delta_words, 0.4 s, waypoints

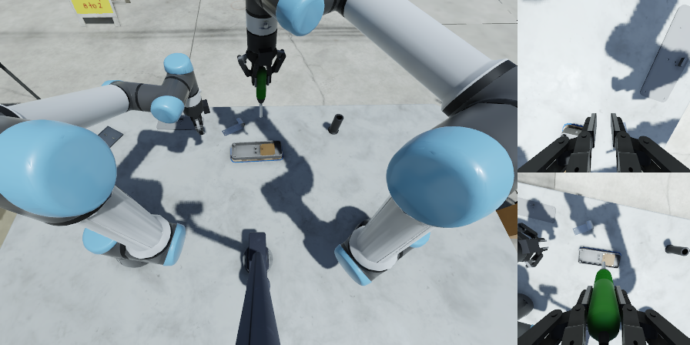R 8 479 568, 0 100 0, 98 0 21, 31. L -229 714 569, 0 100 0, -30 0 95, 20. Camera 845, 0 89 46, 100 0 0

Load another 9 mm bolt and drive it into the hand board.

R right 12 up 1 tipaway 0 close 10 L right 39 down 14 away 3 cw 33 close 1
